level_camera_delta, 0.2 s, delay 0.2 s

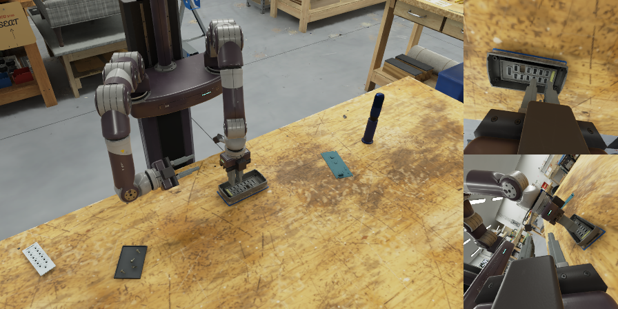R -132 838 943, 85 0 53, 37 71 -59, 30. L 8 944 976, 0 100 -1, -85 0 -53, 19. Base. Camera 1767, 0 65 76, 100 0 0

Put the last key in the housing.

R500500500500500500500 L500496500500500500500
